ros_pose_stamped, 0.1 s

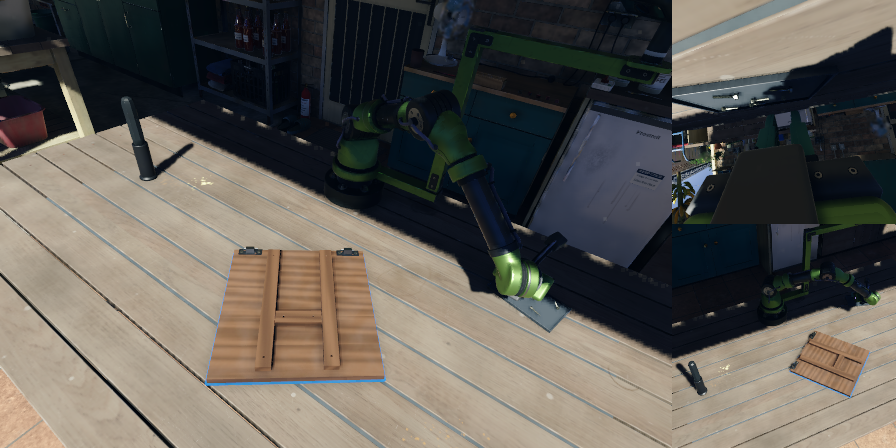R 81 492 44, -81 13 -57, -16 -99 0, 20. Camera 792 431 593, -67 -40 -62, -57 82 8
pose: {position: {x: 0.0814, y: 0.4919, z: 0.0437}, orientation: {x: -0.884, y: 0.070, z: 0.461, w: 0.035}}
gripper: {position: 0.0199}

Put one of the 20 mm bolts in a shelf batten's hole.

pose: {position: {x: 0.0808, y: 0.4905, z: 0.0397}, orientation: {x: -0.884, y: 0.070, z: 0.461, w: 0.035}}
gripper: {position: 0.0119}
